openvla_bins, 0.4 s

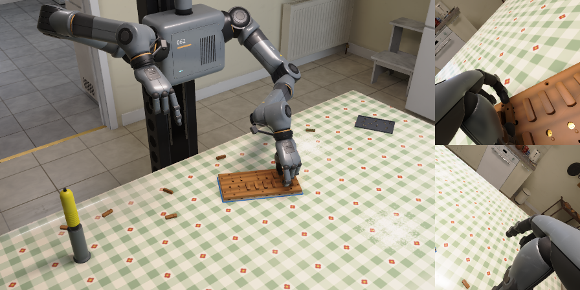R -148 -86 1242, 2 84 55, 58 43 -69, 71, tips 17 -13 122, 29 105 124, 6 44 75, -13 40 67. L 219 115 1493, 1 82 57, -33 -54 78, 18, tips 17 -23 108, 26 -70 108, 6 -45 63, -14 -43 56. Base. Camera 950, -2 -84 -55

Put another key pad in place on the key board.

128 128 128 128 128 128 188 128 128 128 128 128 128 128 128 128 128 128 128 128 134 132 128 126 126 7 128 128 128 128 128 128 128 128 128 128 128 128 128 128 128
